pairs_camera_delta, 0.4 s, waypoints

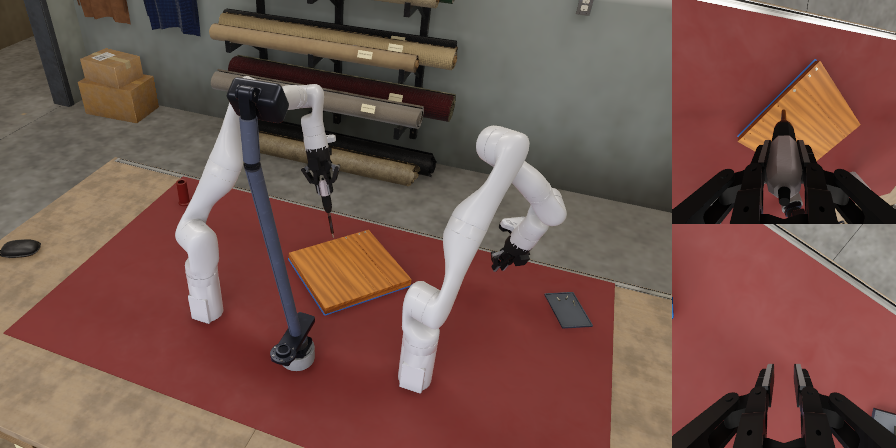R 520 128 1851, -22 57 79, 94 -8 32, 22. L -39 -122 1961, 16 90 41, 94 -1 -35, 29. Camera 2074, 1 -80 -60

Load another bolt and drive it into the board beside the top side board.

R: position x=+96 y=+33 z=-13 rotation rx=-8.2 ry=+10.7 rz=+4.0 grip=-14 | L: position x=-5 y=+9 z=+8 rotation rx=+0.4 ry=-0.4 rz=+0.6 grip=-14
